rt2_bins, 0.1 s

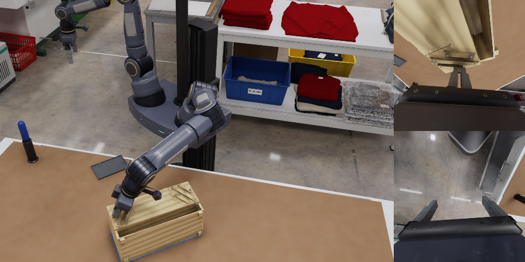R 235 -487 312, 0 0 -100, 71 71 0, 110. L 661 334 172, 28 -36 -89, 81 58 2, 6. Base. Camera 1134 1082 1186, -60 -51 -62, -66 75 2

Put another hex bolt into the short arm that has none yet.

0 128 128 128 128 128 128 0 128 128 127 128 128 128 255 128 128 128
